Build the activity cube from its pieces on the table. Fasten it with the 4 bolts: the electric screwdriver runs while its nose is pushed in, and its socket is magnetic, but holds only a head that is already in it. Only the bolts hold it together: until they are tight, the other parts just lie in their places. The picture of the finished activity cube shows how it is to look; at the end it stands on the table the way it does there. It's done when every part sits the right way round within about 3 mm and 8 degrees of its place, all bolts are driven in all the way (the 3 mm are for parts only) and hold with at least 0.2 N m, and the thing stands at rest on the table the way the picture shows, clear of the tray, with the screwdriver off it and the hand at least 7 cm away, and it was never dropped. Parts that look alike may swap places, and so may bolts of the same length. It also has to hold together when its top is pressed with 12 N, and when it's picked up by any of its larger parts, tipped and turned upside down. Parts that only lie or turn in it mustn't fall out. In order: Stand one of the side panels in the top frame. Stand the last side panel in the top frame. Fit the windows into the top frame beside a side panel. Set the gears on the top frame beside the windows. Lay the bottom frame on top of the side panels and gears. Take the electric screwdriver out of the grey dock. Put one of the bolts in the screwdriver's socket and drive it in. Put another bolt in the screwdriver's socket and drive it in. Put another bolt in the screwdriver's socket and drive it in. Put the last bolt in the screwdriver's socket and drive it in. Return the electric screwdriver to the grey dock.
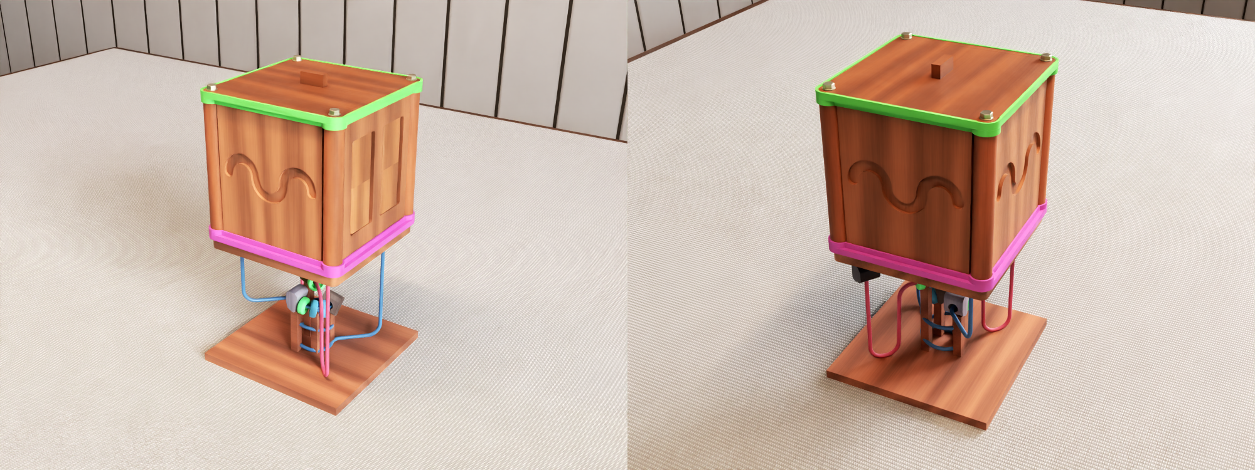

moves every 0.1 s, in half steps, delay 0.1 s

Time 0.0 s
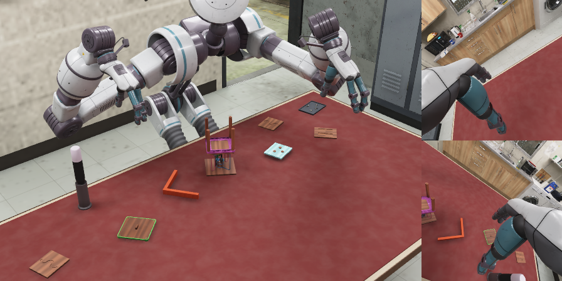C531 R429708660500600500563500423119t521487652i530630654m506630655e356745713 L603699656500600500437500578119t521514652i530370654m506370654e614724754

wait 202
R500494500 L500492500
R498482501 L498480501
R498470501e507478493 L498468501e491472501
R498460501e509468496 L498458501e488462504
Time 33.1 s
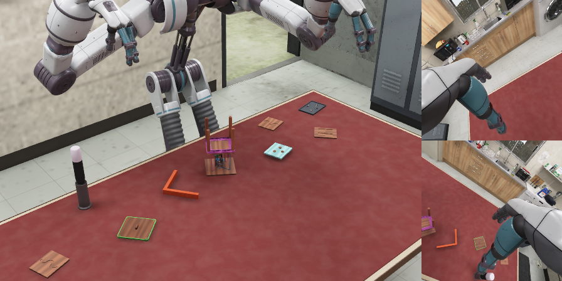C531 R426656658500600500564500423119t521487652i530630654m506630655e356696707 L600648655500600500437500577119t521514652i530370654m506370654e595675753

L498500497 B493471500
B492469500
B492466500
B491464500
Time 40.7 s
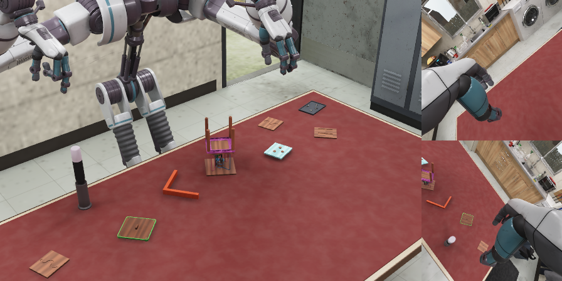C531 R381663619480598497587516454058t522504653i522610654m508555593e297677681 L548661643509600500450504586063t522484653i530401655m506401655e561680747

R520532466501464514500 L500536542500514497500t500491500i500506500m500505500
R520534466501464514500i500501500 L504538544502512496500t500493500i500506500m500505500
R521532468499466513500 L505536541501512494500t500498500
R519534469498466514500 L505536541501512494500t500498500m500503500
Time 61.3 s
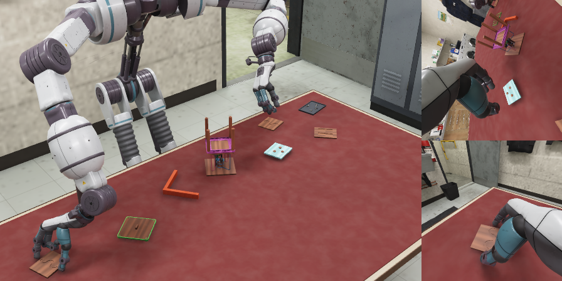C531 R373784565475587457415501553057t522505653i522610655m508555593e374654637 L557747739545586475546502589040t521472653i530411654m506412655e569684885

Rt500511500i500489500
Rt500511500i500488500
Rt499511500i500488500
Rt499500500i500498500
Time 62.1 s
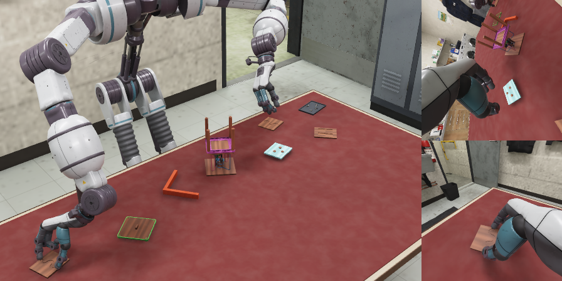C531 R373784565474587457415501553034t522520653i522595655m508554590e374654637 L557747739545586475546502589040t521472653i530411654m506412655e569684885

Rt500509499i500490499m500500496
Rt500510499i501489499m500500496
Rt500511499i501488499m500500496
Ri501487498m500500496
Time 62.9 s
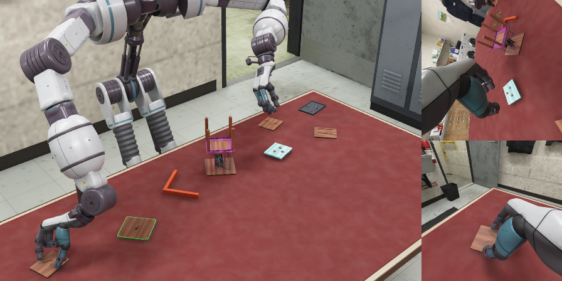C531 R373783565474586457415501553033t522521653i522594655m508554581e374654637 L557747739545586475546502589040t521472653i530411654m506412655e569684885

Rm500501498
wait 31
Lt500502501i500498501
Lt500511502i501488502m500492501
Lt500526502i502472502m501478502
Lt500533499i503468500m502472502
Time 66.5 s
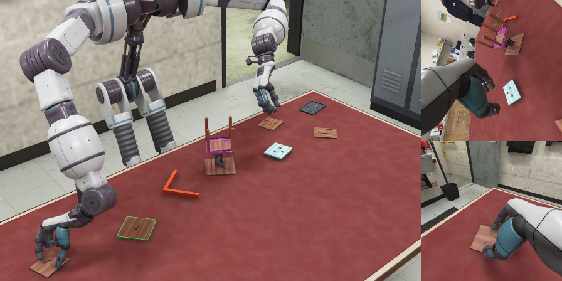C531 R373783565474586457415501553033t522521653i522594655m508555578e374654637 L557747739545586475546502589046t521475654i530408656m506410655e569684885

Lt501527498i503472497m503468499
Lt500519497m502477498
hold
hold
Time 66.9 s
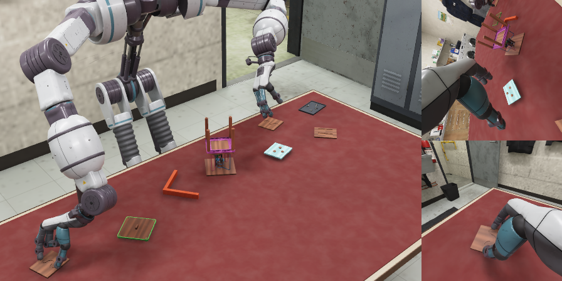C531 R373783565474586457415501553033t522521653i522594655m508555578e374654637 L557747739545586475546502589116t522509653i533372654m509374656e569684885

hold
Li500499500
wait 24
R502502499
R502500499
R502498499
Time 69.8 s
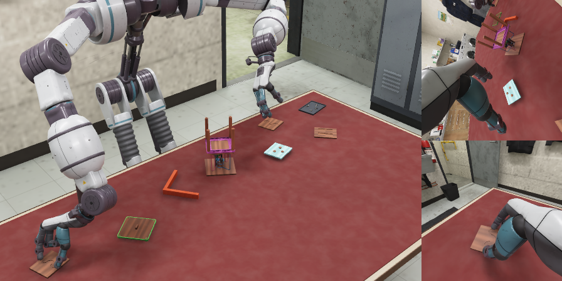C531 R373783565474586457415501553033t522521653i522594655m508555578e374654637 L557747739545586475546502589119t521514652i533372654m509370655e569684885

R500496500
R500494500t501512498
R500492500
R500482500
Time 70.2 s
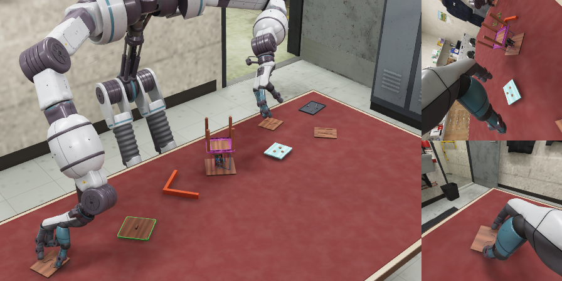C531 R373783565474587457415501553034t522521653i521594655m508555578e374653637 L557747739545586475546502589119t521514652i533372654m509370655e569684885

R498468501e480480502
R498456501
R498456501
R502466499
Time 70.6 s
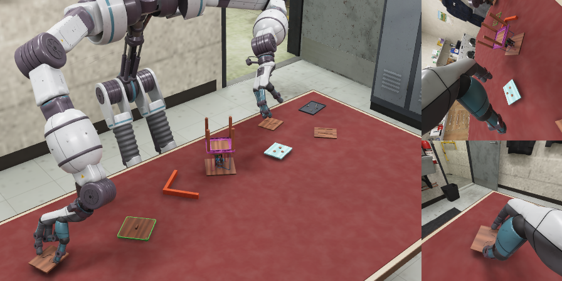C531 R373777565474587457415501553034t522521653i521594655m508555578e370649637 L557747739545586475546502589119t521514652i533372654m509370655e569685885

R500486500
hold
hold
hold
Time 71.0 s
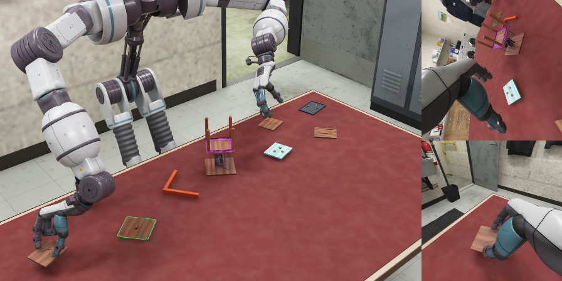C531 R373772565475587457415501553034t522521653i521594655m508555578e369646638 L557747739545586475546502589119t521514652i533372654m509370655e569685885

hold
Le503490498
Le508480494
Le510476493
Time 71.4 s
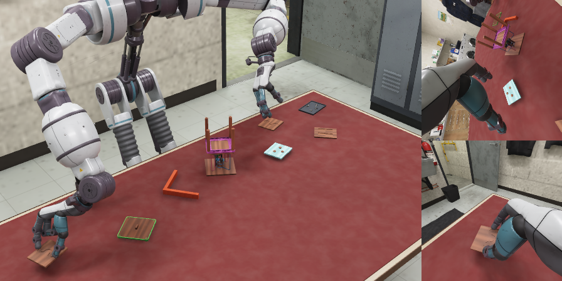C531 R373772565474587457415501553034t522521653i521594655m508555578e369646638 L557747739545586475546502589119t521514652i533372654m509370655e569684885

Le508478494
Le508478494
Le508480494
Le506482495
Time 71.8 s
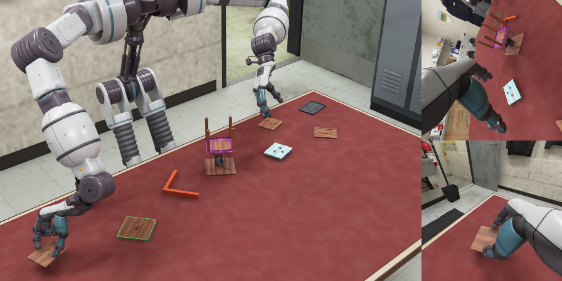C531 R373772565474587457415501553034t522521653i521594655m508555578e369647638 L557747739545585475546502589119t521514652i533372654m509370655e572678883

Le506482495
Le506482495
hold
Le504484495
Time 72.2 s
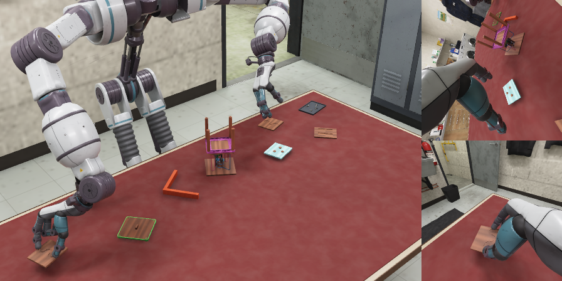C531 R373773565474587457415501553034t522521653i521594655m508555578e369647638 L557748739545586475546502589119t521514652i533372654m509370655e573676883

hold
Le505484494
hold
Le505486496
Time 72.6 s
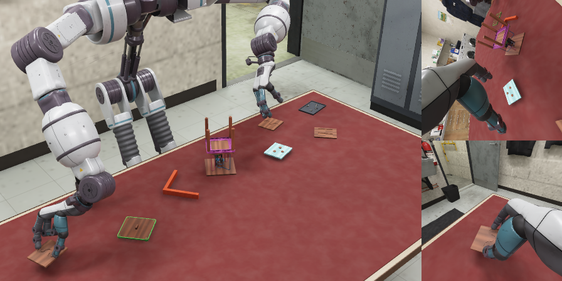C531 R373772565474587457415501553034t522521653i521594655m508555578e369646638 L557747739545586475546502589119t521514652i533372654m509370655e574673882

hold
Le504486495
hold
Le505486494
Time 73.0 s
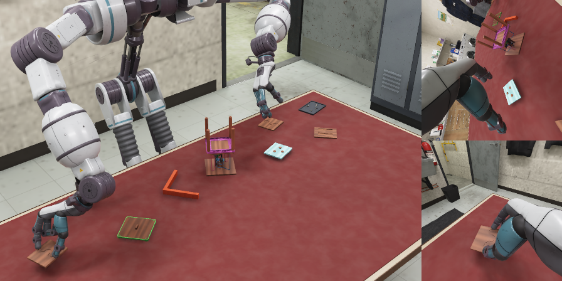C531 R373772565474587457415501553034t522521653i521594655m508555578e369646638 L557747739545586475546502589119t521514652i533372654m509370655e575670881

R498502501
Le504486495
hold
Le505488494
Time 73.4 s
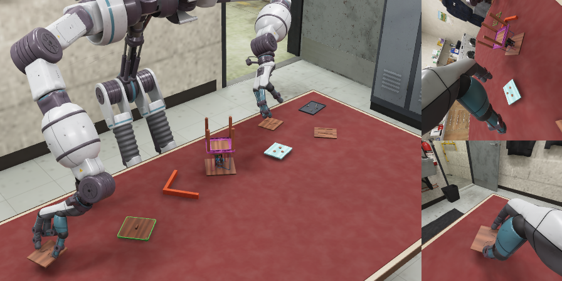C531 R373772565474587457415501553034t522521653i521594655m508555578e368646638 L557747739545586475546502589119t521514652i533372654m509370655e575668880

hold
Le504484495
hold
Le504486492
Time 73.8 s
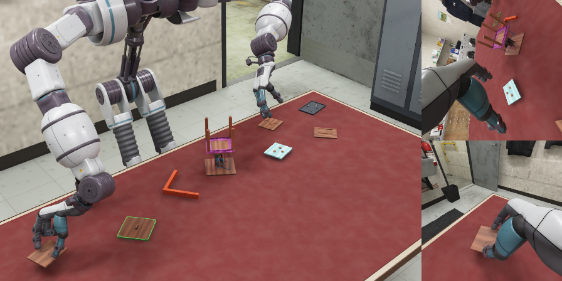C531 R373772565474587457415501553034t522521653i521594655m508555578e368646638 L557747739545585474546502589119t521514652i533372654m509370655e576666880

hold
Le504488495
hold
Le503486493
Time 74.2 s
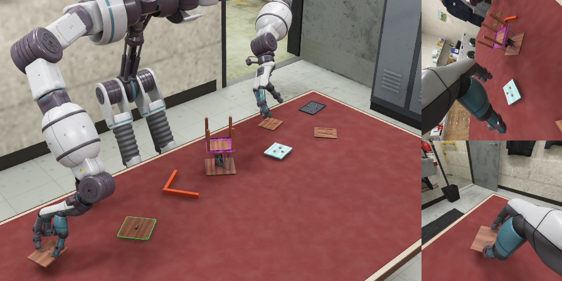C531 R373772565474587457415501553034t522521653i521594655m508555578e368646638 L557747739545586475546502589119t521514652i533372654m509370655e577663879

hold
Le504484492
hold
Le505486494
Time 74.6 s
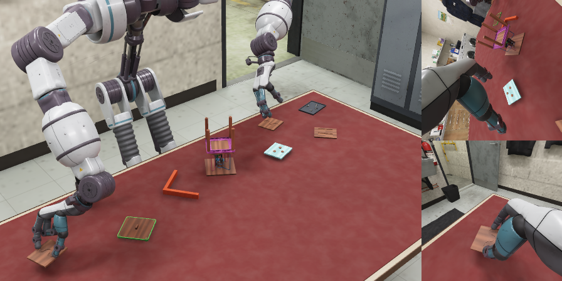C531 R373773565474587457415501553034t522521653i521594655m508555578e369646638 L557748739545586475546502589119t521514652i533372654m509370655e577661877

hold
Le504480492
hold
Le506480488
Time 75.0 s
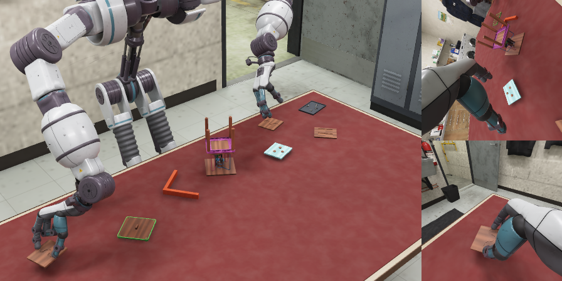C531 R373772565474587457415501553034t522521653i521594655m508555578e368646638 L557747739545585474546502589119t521514652i533372654m509370655e578658877

hold
Le505478489
hold
Le505482489
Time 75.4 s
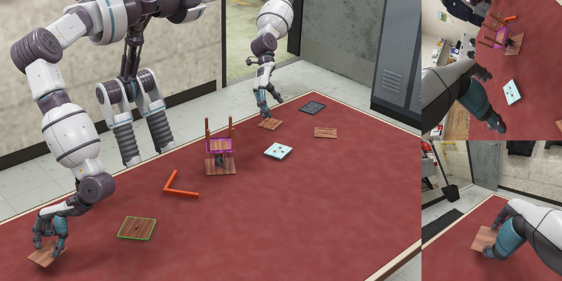C531 R373772565474587457415501553034t522521653i521594655m508555578e368646638 L557747739545585474546502589119t521514652i533372654m509369655e579655875

hold
hold
hold
hold
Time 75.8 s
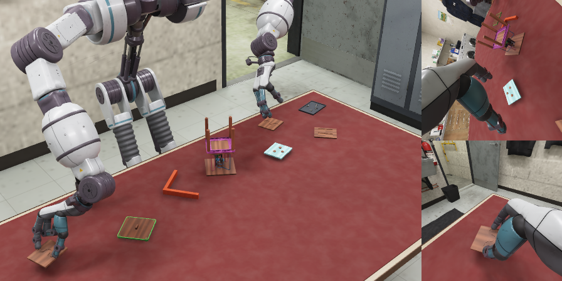C531 R373772565474587457415501553034t522521653i521594655m508555578e369646638 L557747739545586475546502589119t521514652i533372654m509369655e579652874

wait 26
Lt500494501i500501500m500502499
R503492500 L500496500t500490501i500505500m500505499
R507482500 L499492498t500488501i500507500m500508500
R518470502496496498500 L498482494t500488500i501507499m500510500e498506504
R532460504494490495500 L496474491501502502500t500489500m500511500
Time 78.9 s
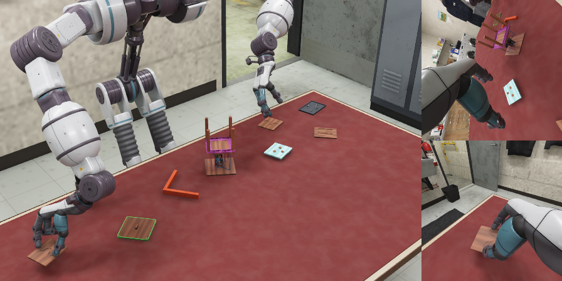C531 R374771565474587457415501553034t522521653i521594655m508555578e368645638 L557746739545585475546502589107t522504653i533379656m509374654e579652874

R549448509489482491500 L492464486501506504500t500489500i500505499m500511500e500502503
R563438512485474489500 L491456477501508504500t500489500i500507499m500511500e500500497
R568438515482470488500e466444517 L489454474502510506500t500489500i500510500m500511500
R574432513479470485500 L488454469500512507500t500488500i500511500m500511500e507492483
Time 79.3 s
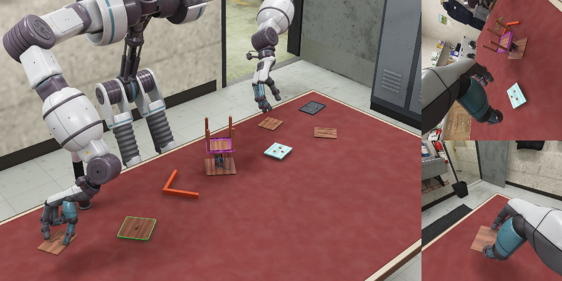C531 R383761566485584448409509541034t522521653i521594655m508555578e363636640 L556739736543587474549502587083t522491653i534387655m509388654e579653874

R566454524483470487500 L486470471501510509500t500489500i500511500m500511500
R573444519482470486500 L488456467500510507500t500491500i500511500m500511500e509494481
R576438520481470484500 L487452468500510507500t500492500i500511500m500511500
R573448526482470486500 L486460471502510506500t500493500i500511500m500511500
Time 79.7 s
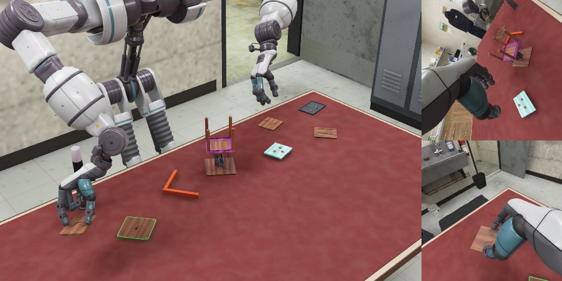C531 R400747569506576435404523518034t522521653i521594655m508555578e355626644 L553730729536589471556505583056t522478653i534401654m509402654e581651870

R573450529481470487500 L488458469501510504500t500492500i500511500m500511500
R571452527479470485500 L487458468500510507500t500493500i500510500m500505500
R570454529481470484500 L487460468500510507500t500498500i500505500m500505500
R571454530481470484500 L487460468500510507500t500498500i500504500m500503500
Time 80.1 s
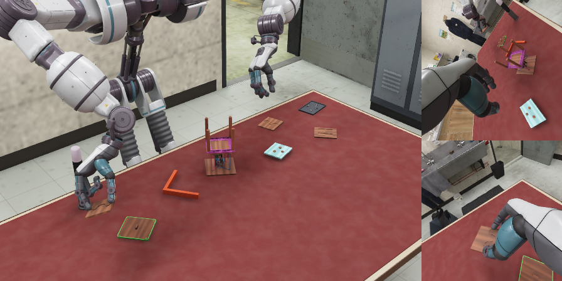C531 R417735574528565429406533493034t522521653i521594655m508555578e351621648 L549721723530590469562506579034t522469653i534414655m509414654e583646864

R569454531479470485500e477498509 L485460466500510507500i500501500m500502500e510468463
R571456533479470485500 L486460463500510507500t501490498i499506499m500505499
R569458534481468484500 L486460463502510506500t501481495i499510497m500509497
R569460534482468486500e479508505 L485462466502510506500t501481495m500509497
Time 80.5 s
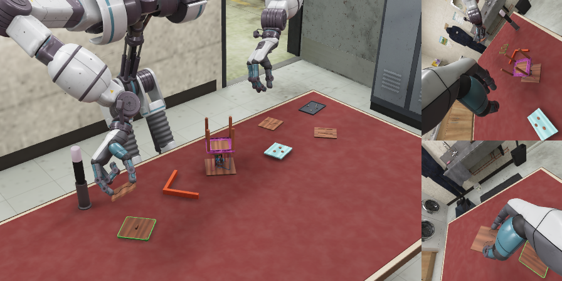C531 R433725580549551429414540469034t522521653i521594655m508555578e347619649 L546713716523592468567509574028t522466653i533418654m509417654e585640856

R566462537481470487500 L485462466500510507500t499507502i501496501m500497501
R565462539479470485500 L485462466500510507500
R564466540481468484500e481520501 L485462466500510507500
R564466540481468484500 L486460463499510506500
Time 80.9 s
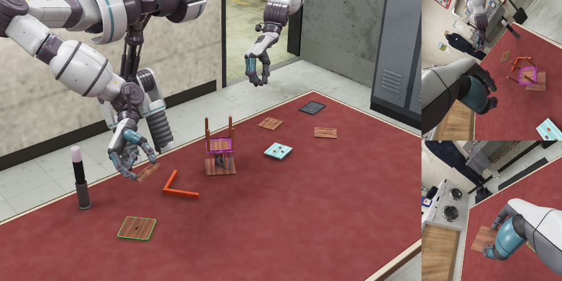C531 R448716588568536436427541445033t522521653i521594655m508555578e345620650 L542704708516593468572512569020t522461652i534420654m509420654e586636848

R561468540479468485500 L483462463501510504500
R559470541479468485500e492524496 L485462462502510506500
R560472543481470484500 L485462462500510507500
R559472544481470484500 L486464463500510507500
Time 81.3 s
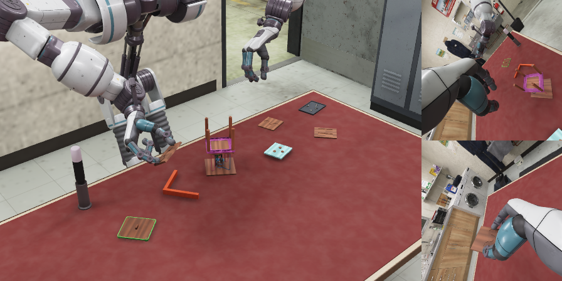C531 R462708598584520450446538425033t522521653i521594655m508555578e343623650 L539696701510594467576514563028t521466653i534418655m509418654e587633840

R558478547481468487500e500528493 L485468466500510507500
R558474547479468485500 L484464464500510507500
R554476547481468484500 L483464463500510507500e503492456
R554476547481468484500 L484462460500510507500
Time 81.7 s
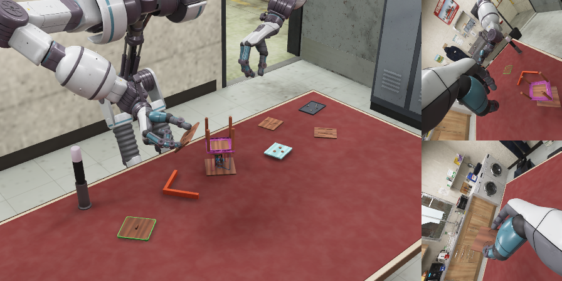C531 R476701608594505468468532411033t522521653i521594655m508555578e345628648 L535689693502595467580518558028t521466653i534418655m509418654e588633831

R552482549479470485500 L484464460500510507500
R553482550479470485500 L483466463500510507500
R553484553481468484500 L485466462500510507500
R551486554482468486500 L485468462500510507500e498494450
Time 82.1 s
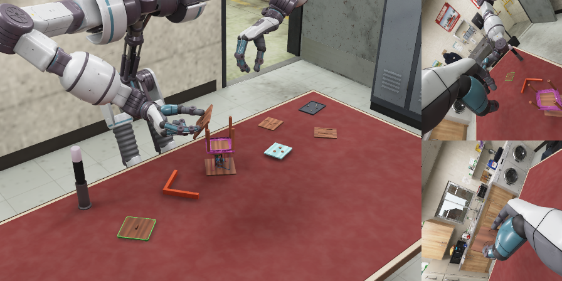C531 R488695620599492489491520402033t522521653i521594655m508555578e349631645 L531681685495595468583522552028t521466653i534418655m509418654e588631821

R549488554481470487500 L481468460500512507500
R547488555479470485500 L481468460502512506500
R545486556479470485500 L482468458500512507500
R546492558482468486500 L481474457500510507500
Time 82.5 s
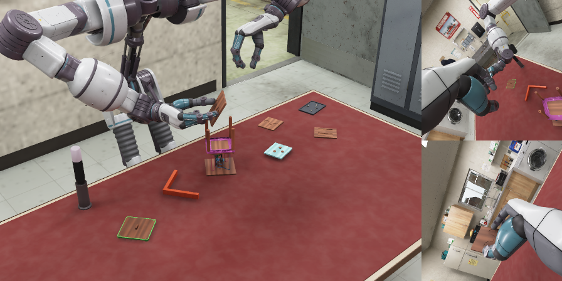C531 R498692633598482513514506401033t522521653i521594655m508555578e356635642 L527674677488595470586525545028t521466653i534418655m509418654e587631810

R544498557482468486500 L480478455500512507500e491502443
R539500558479470485500e555516488 L478480456500512507500
R532502551483476487500 L481486460499508506500
R522518544490482493500 L485512469502504503500
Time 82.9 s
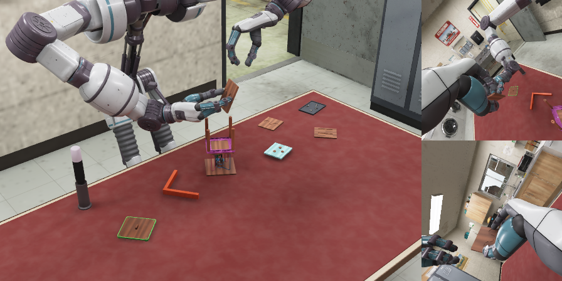C531 R508688647590476537536489407033t522521653i521594655m508555578e367636640 L522667668480594471588530537028t521466653i534418655m509418654e585631798

R517504530494490495500 L490502480
R509508523 L494506492
R504510512 L497508500e499498498
hold
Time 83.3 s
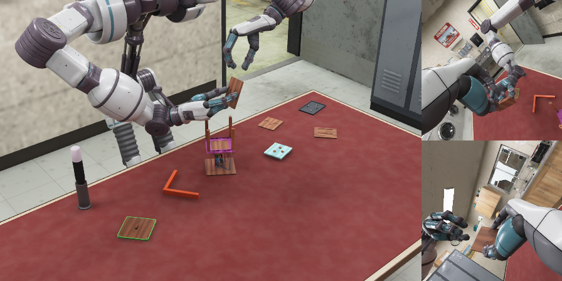C531 R511691654585475546543483411033t522521653i521594655m508555578e373640638 L520669663478594473588531536028t521466653i534418655m509418654e584633792

hold
hold
hold
hold
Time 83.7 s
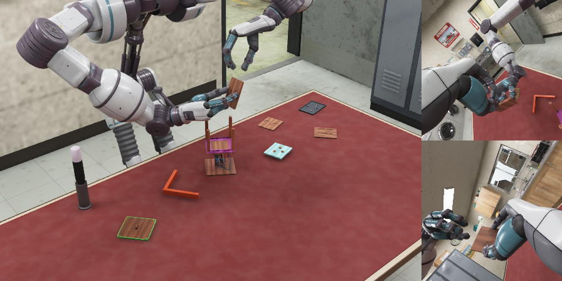C531 R511692655586475546543484411033t522521653i521594655m508555578e374640638 L519669663479594472588531536028t521466653i534418655m509418654e584633792

hold
hold
hold
R500500500
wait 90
L500502500500502503500
L500508500498502504500e504524499
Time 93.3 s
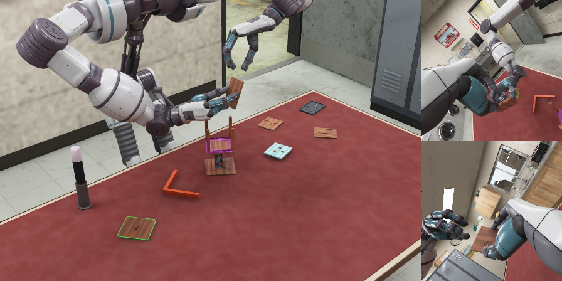C531 R511692655586475546543484411033t522521653i521594655m508555578e374640638 L519669663478593472588531535028t521466653i534418655m509418654e584633792

L503518498496502508500e510552500
L505526496493502515500e512578499
L505536494494504519500e509592499
L504542492493504517500
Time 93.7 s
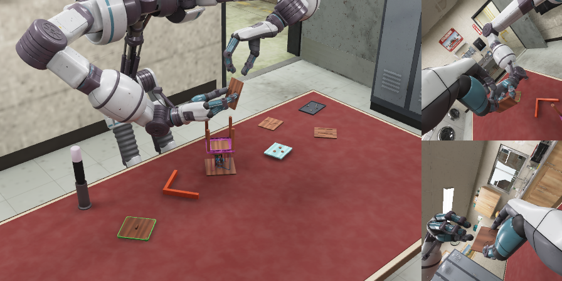C531 R511692655586475545543484411033t522521653i521594655m508555578e373641638 L520673663471591470586539533028t521466653i534418655m509418654e586643792

L499550491497502512500
L493540490
L490522493
L492516496
